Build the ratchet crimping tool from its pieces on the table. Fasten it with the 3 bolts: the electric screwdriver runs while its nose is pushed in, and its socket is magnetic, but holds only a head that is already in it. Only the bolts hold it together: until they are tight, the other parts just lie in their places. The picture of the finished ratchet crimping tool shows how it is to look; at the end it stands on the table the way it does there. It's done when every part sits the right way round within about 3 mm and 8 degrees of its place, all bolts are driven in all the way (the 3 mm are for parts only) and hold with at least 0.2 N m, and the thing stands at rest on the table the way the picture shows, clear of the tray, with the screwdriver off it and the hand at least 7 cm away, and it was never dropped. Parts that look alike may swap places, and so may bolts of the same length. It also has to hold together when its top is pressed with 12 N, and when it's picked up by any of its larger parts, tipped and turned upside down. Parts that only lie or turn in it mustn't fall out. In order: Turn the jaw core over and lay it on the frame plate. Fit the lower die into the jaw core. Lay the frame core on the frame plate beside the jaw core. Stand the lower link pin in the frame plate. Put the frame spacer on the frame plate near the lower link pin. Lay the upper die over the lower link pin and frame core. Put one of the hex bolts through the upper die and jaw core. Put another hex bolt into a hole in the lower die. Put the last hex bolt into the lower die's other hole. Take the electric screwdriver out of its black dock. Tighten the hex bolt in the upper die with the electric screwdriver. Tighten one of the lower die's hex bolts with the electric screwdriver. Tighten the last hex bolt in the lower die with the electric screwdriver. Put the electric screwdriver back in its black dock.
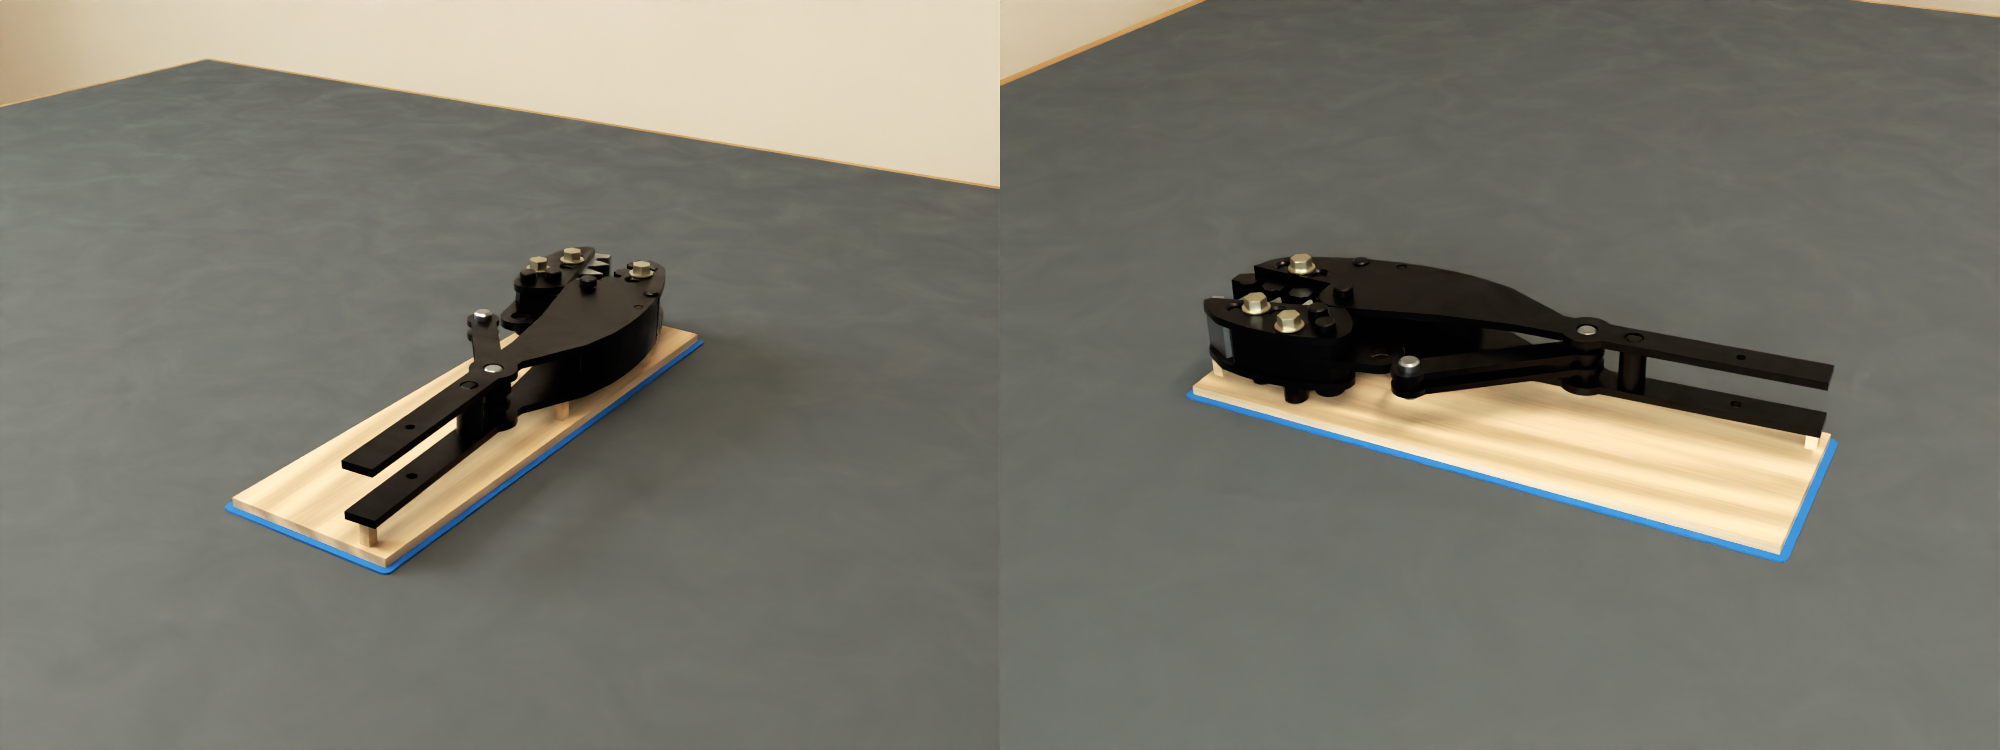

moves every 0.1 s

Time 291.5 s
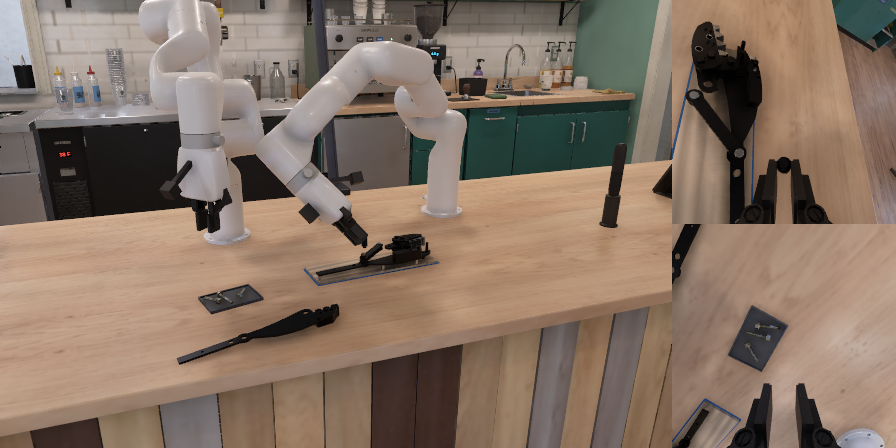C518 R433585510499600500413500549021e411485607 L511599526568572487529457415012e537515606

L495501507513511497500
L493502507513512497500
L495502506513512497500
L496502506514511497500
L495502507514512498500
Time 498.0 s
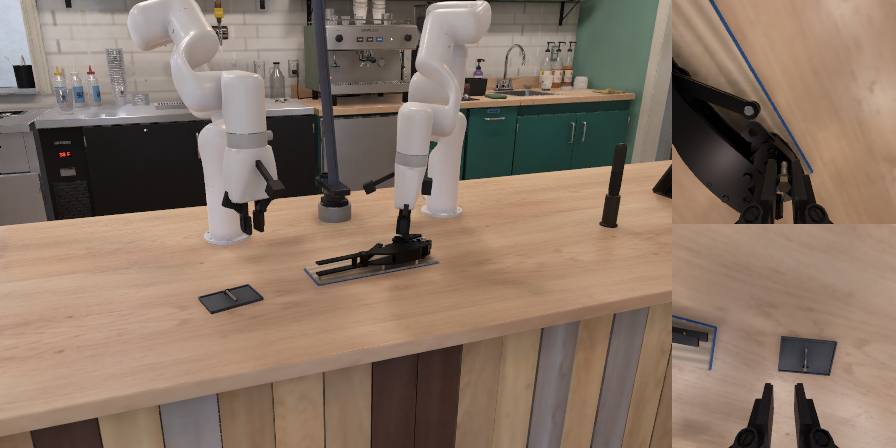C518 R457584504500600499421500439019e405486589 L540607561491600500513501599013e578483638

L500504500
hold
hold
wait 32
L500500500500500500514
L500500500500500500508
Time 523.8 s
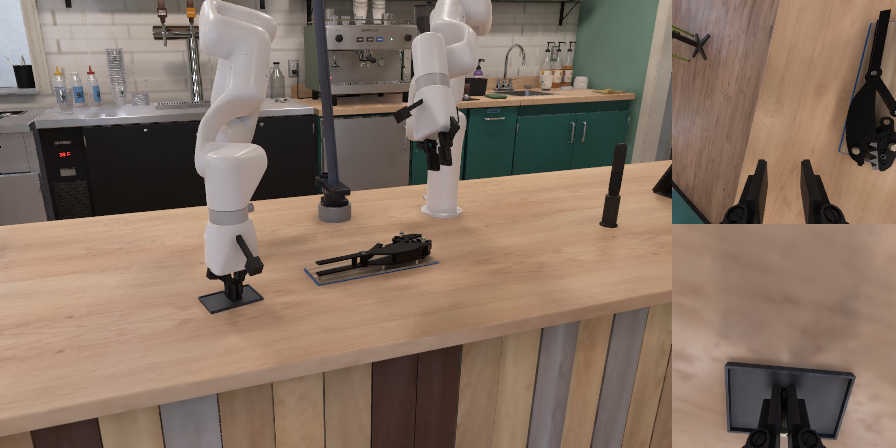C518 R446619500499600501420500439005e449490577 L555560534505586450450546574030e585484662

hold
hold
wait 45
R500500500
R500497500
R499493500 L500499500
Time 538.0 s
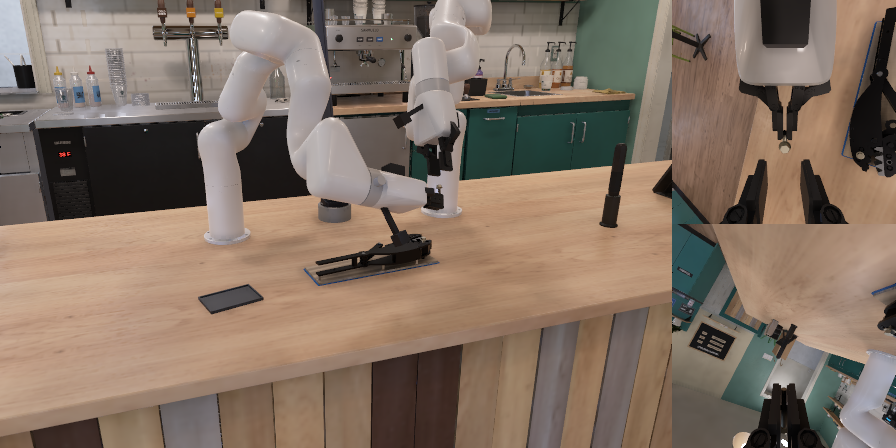C518 R551578521586530540450544574005e465498577 L555563532505586449450546573030e583484658

L500516490
L500513492
L500511493
L500508495
L500505496
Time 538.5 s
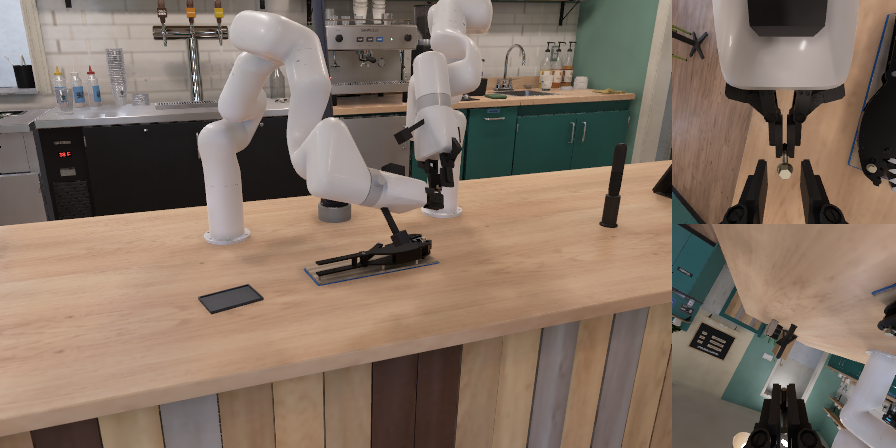C518 R551578521586530540450544574005e465498577 L555570528505586450450546574030e581483651

L499503498
L500501499
hold
L500501501500500501470
L500500501
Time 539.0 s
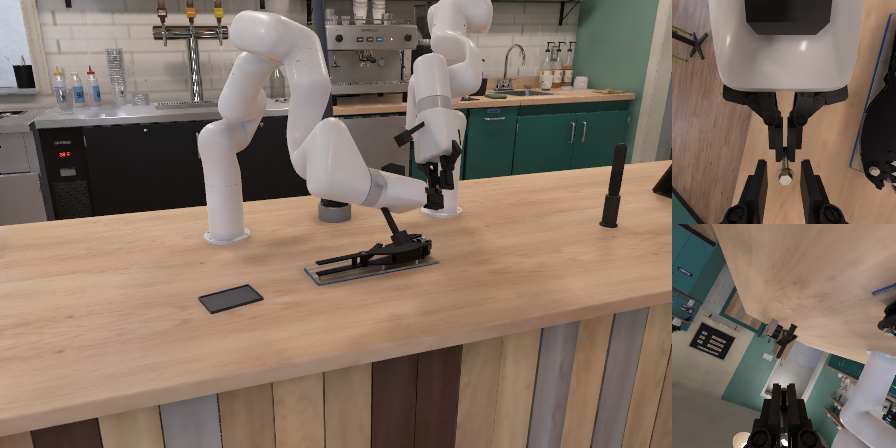C518 R551578521586530540450544574005e465498577 L555571527505586450450546574030e581483650

hold
hold
hold
hold
hold
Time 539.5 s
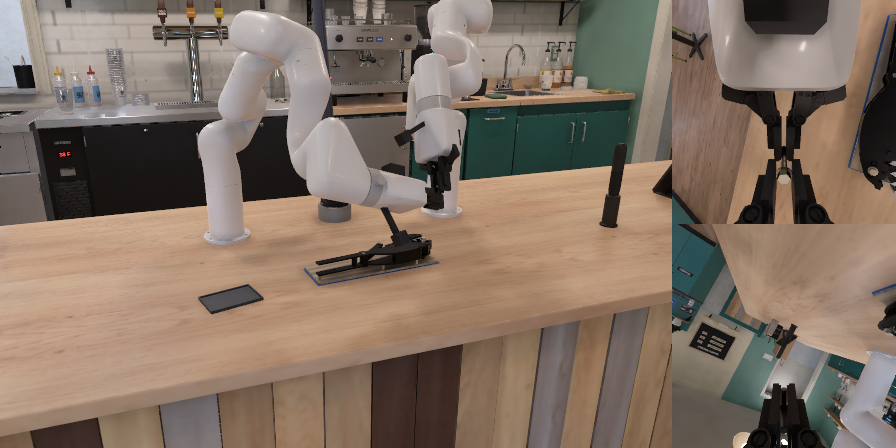C518 R551578521586530540450544574005e465498577 L555571527504586450450545574014e581483650

hold
hold
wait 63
R500500500500500500514
R500500500500500500513
hold
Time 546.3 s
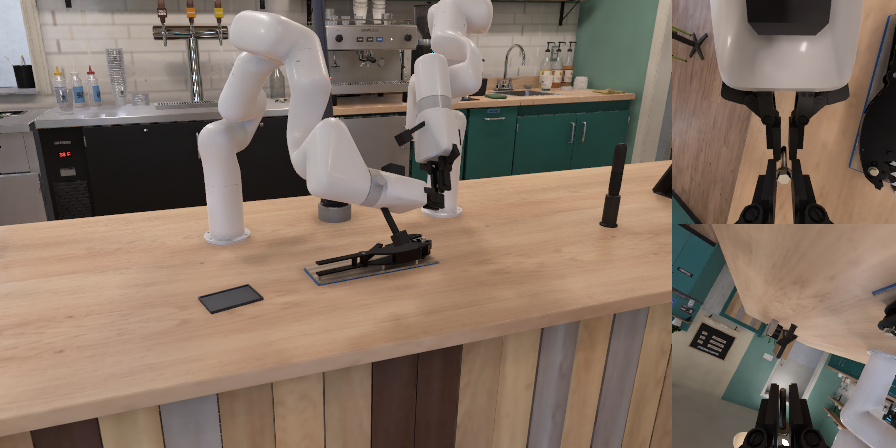C518 R551578521586530540450544574013e465498577 L555571527504586449450545573013e581483650

hold
hold
R498499498
R495498497
R489496494
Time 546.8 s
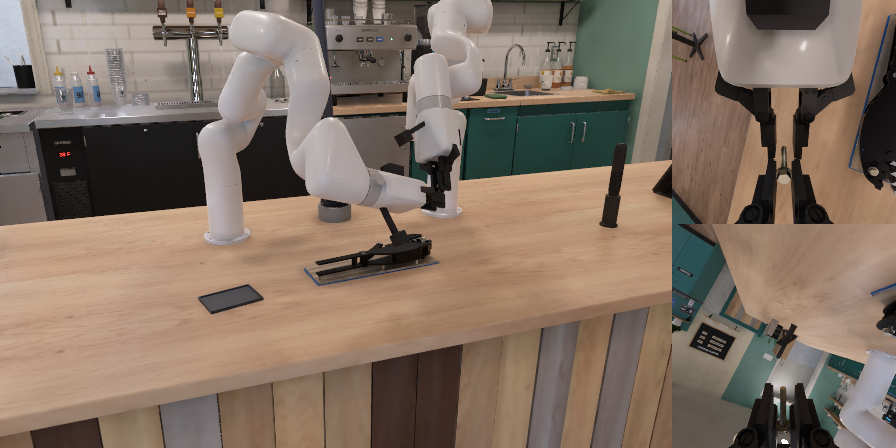C518 R550578520586530540450544574019e465498576 L555571527504586449450545573013e581483650

R483494492
R477491490 L499502504502501499500
R474489490499499501500 L498503510504501499500
R468486492498499503500 L496506520508502500500
R463481494498500505500 L495511530513503500500
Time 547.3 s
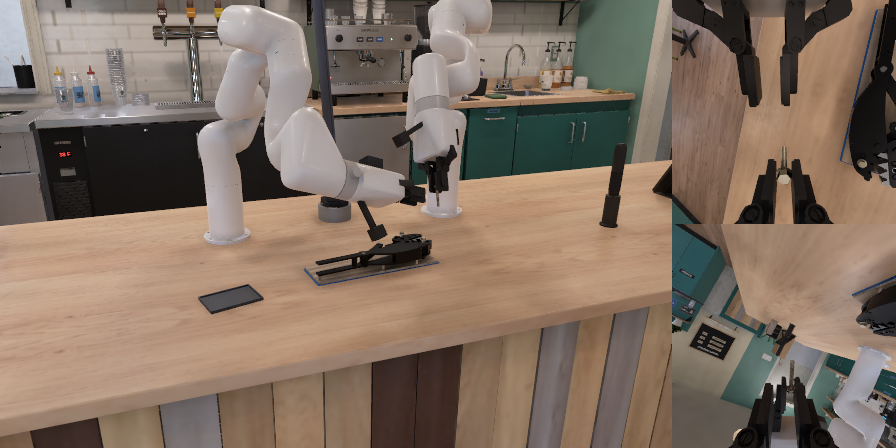C518 R539573516586532540449545574019e458494576 L555572530504588453451543576013e582483652

R458478495497500507500e469483512 L494518536516504499500e508501505
R456477498496499509500 L492523538518505499500
R455478498496499510500 L491528539519505500500
R455481496496500510500 L490530537517504500500
R454482496496500510500 L491531534515504500500
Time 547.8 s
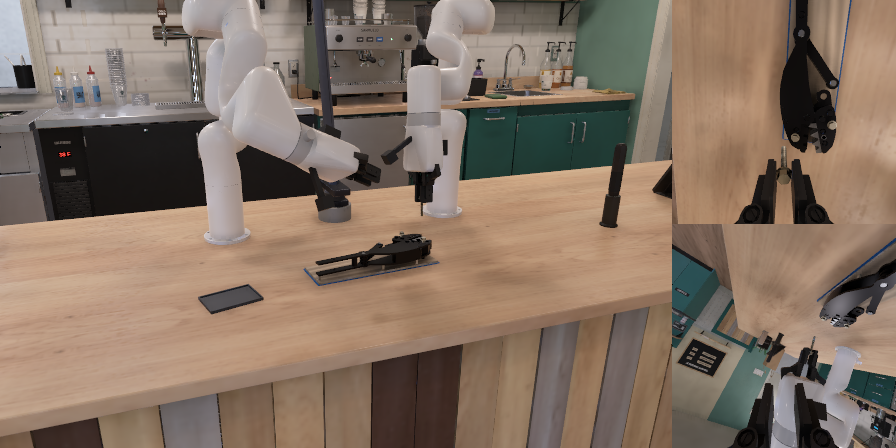C518 R514561514580547537443541571019e436485582 L550585552501599484458515590013e584483652

R453482495496499510500 L493531530513504501500
R452483496496499510500 L496525520509502501500
R451484498496499510500 L498521512506501500500
R452487499495499510500e459504514 L499513504
R452488499495499510500 L500509502
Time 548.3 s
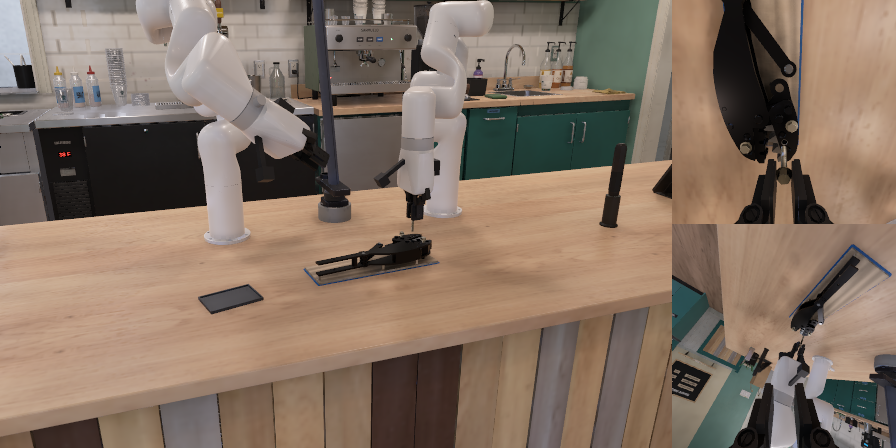C518 R487552512570563532436537567019e411484589 L547598562501600500462500593013e581483646

R451489496496500510500
R451489495496500511500
R453491495496499510500
R454492496496499510500e490503509
R463496498497499508500
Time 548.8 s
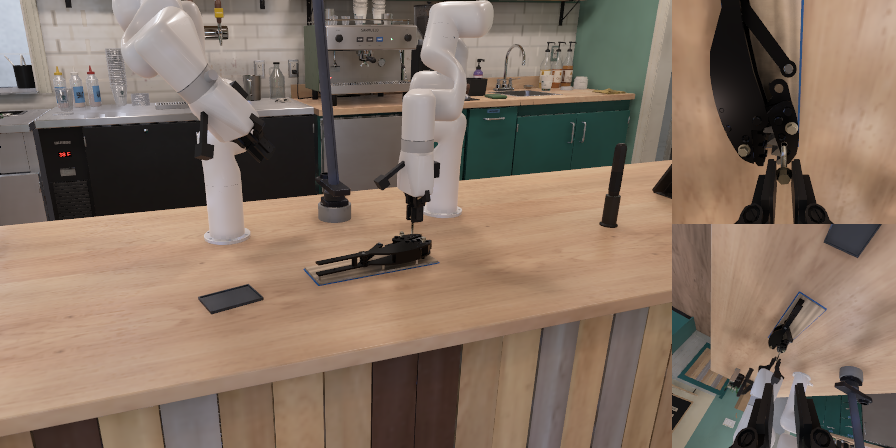C518 R461547509558577526430530565019e401486596 L547599562500600499462501593013e581483646

R477498500498499505500
R489500501499499503500
hold
hold
hold
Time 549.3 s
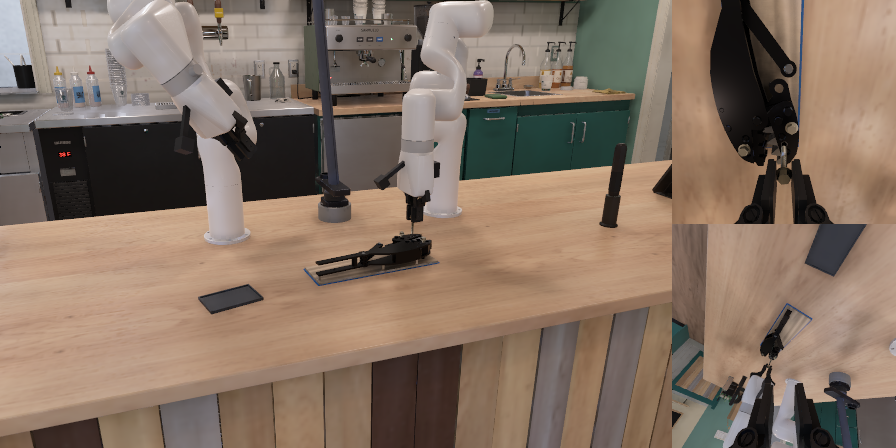C518 R454547509554580525428528564019e400487597 L547599562500600499462501593013e581483646

R500500500
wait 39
L500501500
L500501500501500501500
L501501501
L501501500
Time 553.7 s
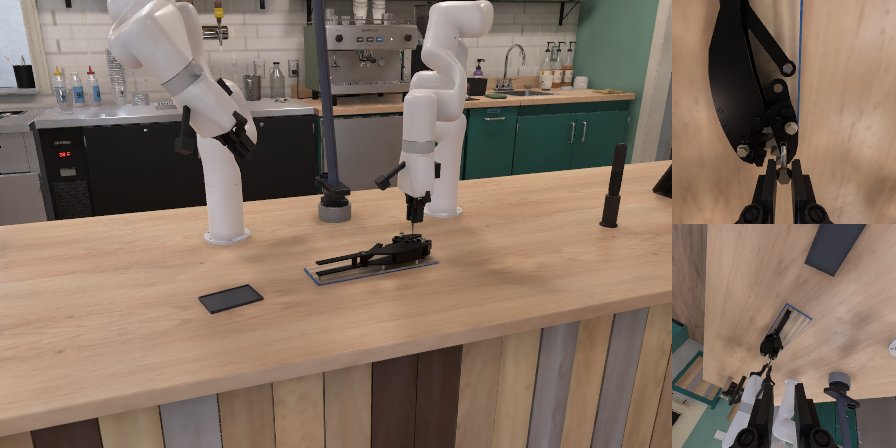C518 R454547509554580525428528564019e400487597 L547599562500600500462500593013e581483646

L500503500
L499504499
L499503500
L500501500
L501501501
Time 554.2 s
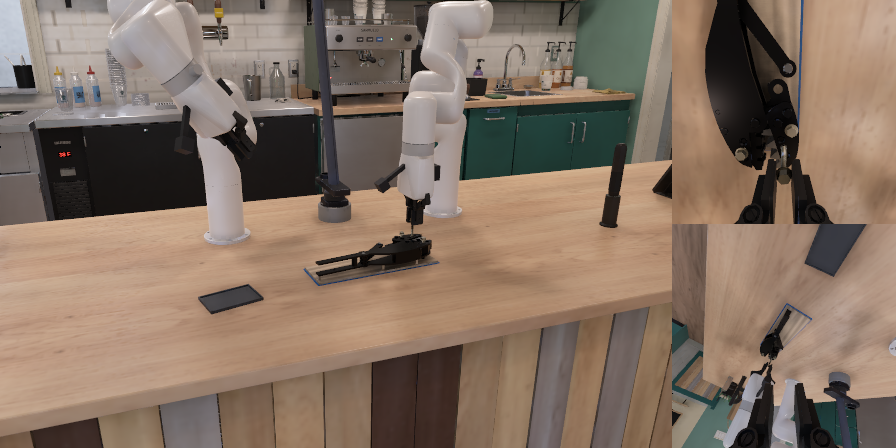C518 R454547509554580525428528564019e400487597 L547601562500600500462500593013e581483644

hold
L499500500
hold
L499500499
L501501499
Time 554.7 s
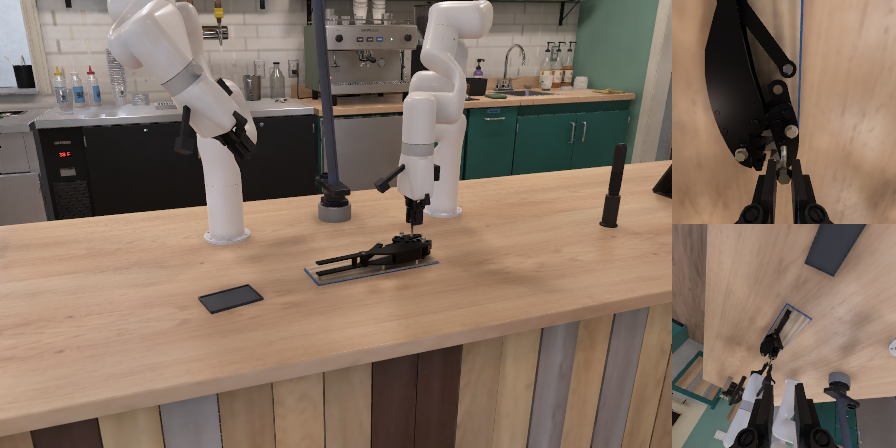C518 R454547509554580525428528564019e400487597 L547601562500600500462500593013e580483644

L501501499
L502501500
L501502501
hold
L500503501
L500505501
L500500500
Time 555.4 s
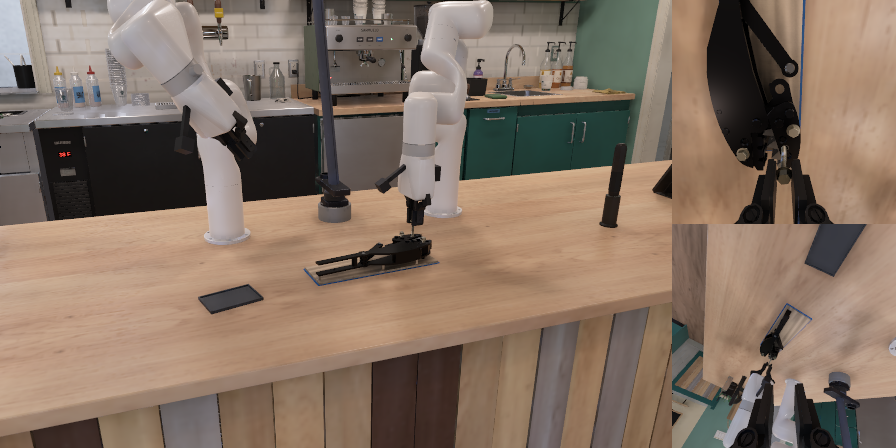C518 R454547509554580525428528564019e400487597 L547601562499600500462500593013e580483644

L500500501
hold
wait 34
L500499501
L500497502
L500496501
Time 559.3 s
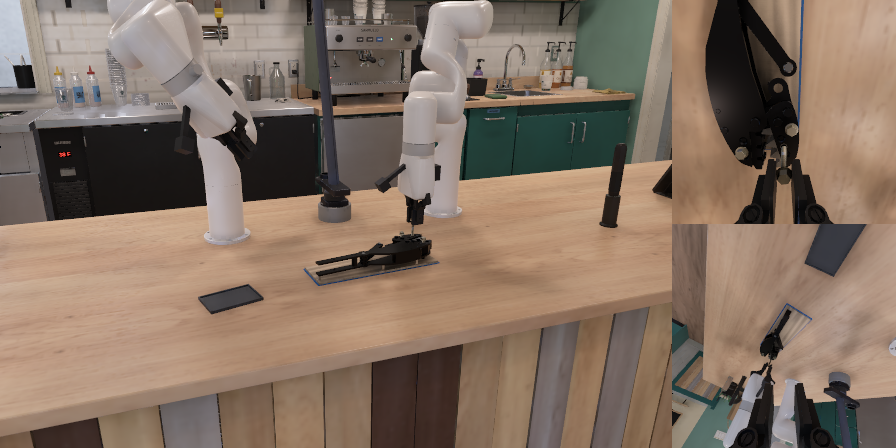C518 R454547509554580525428528564019e400487597 L547601562500600500462500593013e581483645

L500496500
L500496500
hold
hold
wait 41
L500501500
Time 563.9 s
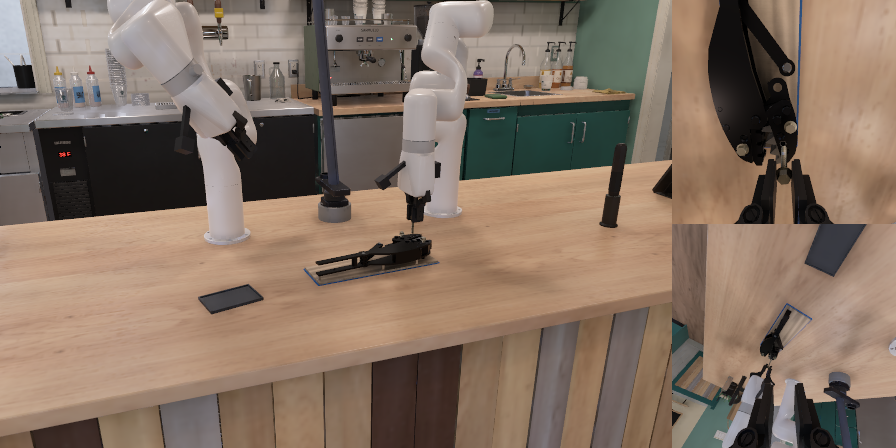C518 R454547509554580525428528564019e400487597 L547599562500600500462500593013e581483646

hold
L500502500
L500503500
L500504500
L500503500
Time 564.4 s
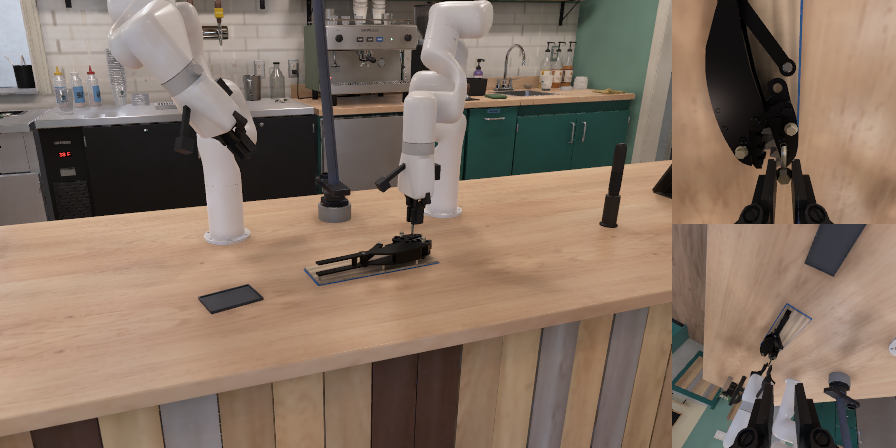C518 R454547509554580525428528564019e400487597 L547601562500600500462500593013e581483645

L501502501
L501501501
L500501501
L499501501
L498501500
L498501499
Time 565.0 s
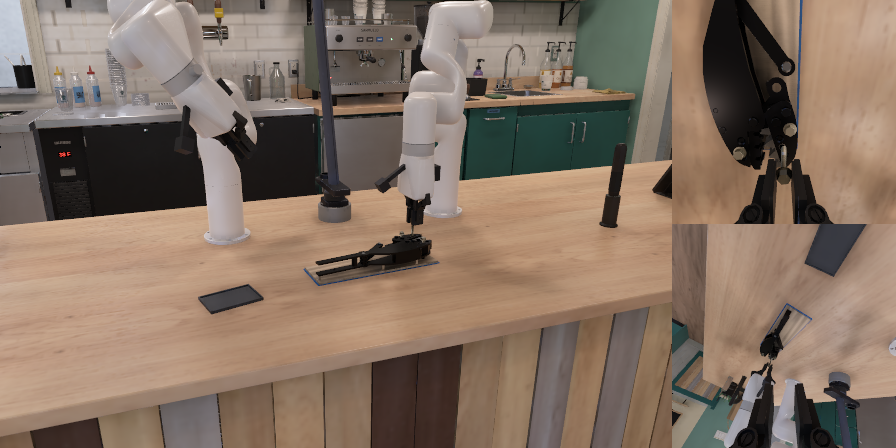C518 R454547509554580525428528564019e400487597 L547601563500600500462500593013e581483645

L500501498
L502501499
L503502500
hold
L500501502
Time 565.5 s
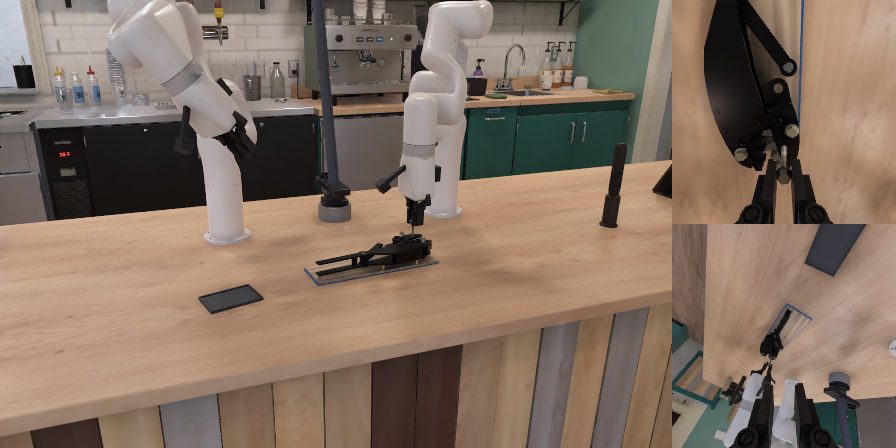C518 R454547509554580525428528564019e400487597 L547602562499600500462500593013e581483644

L499500502
L499500501
L499500500
L500501500
hold
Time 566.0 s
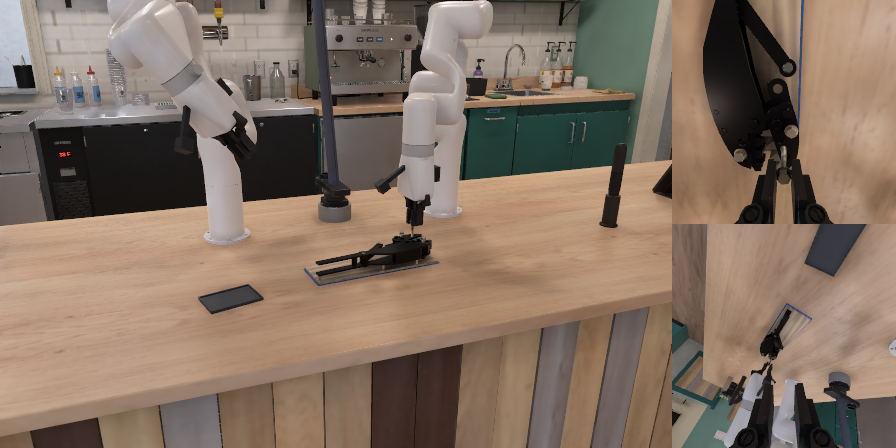C518 R454547509554580525428528564019e400487597 L547602562500600500462500593013e580483644

L500503501
L500504501
L500505501
L500506501
L500506500
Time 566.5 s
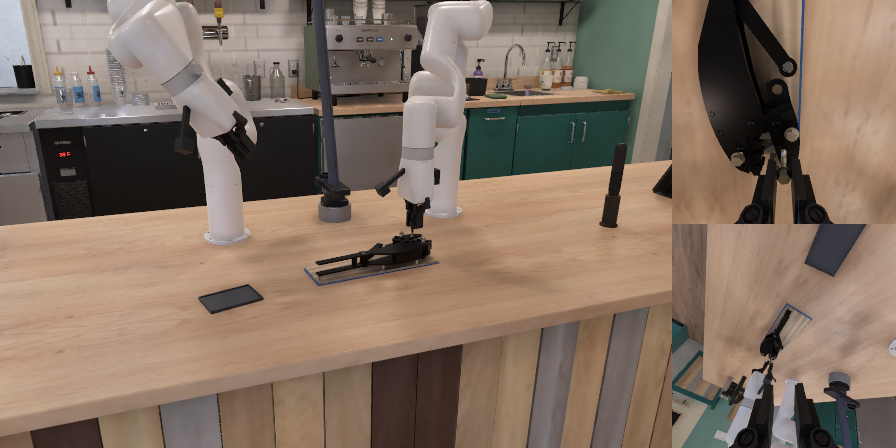C518 R454547509554580525428528564019e400487597 L547604562500600500462500593013e580483643

L500506500
L500505501
L500504501
L500504501
L500505501
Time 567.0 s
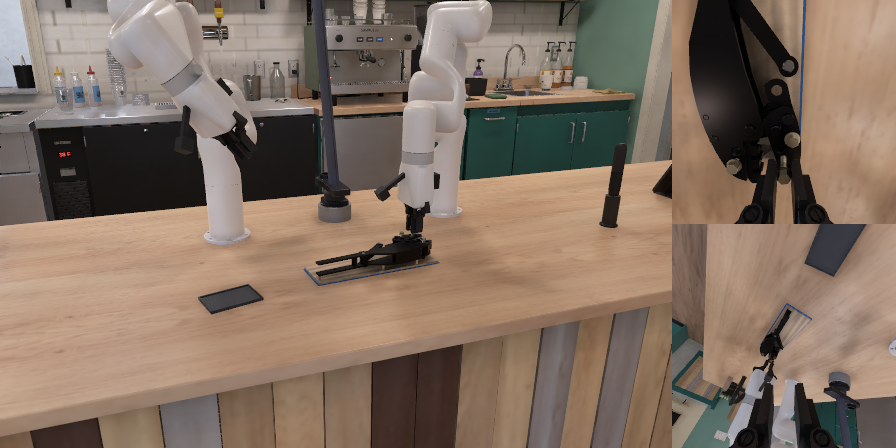C518 R454547509554580525428528564019e400487597 L547606562500600500462500593013e579483641

L500505500
L499505500
L499505500
L499504500
hold
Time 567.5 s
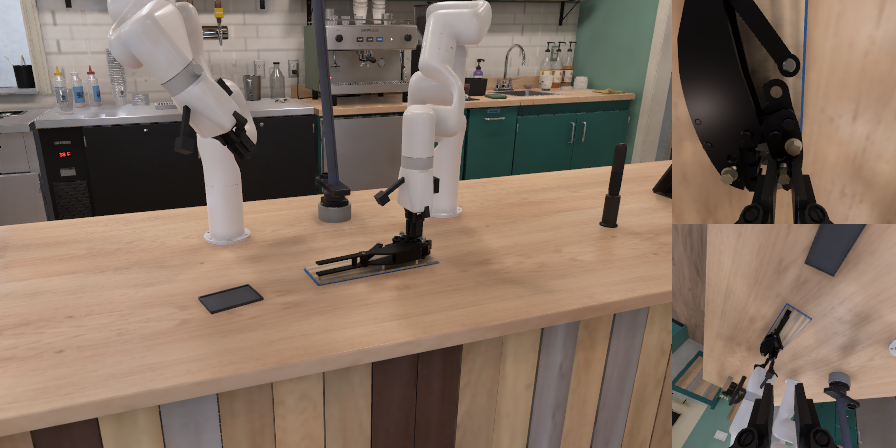C518 R454547509554580525428528564019e400487597 L547609562500600500462500592013e578483639

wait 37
L500500500500500500515
L500500500500500500508
hold
hold
hold
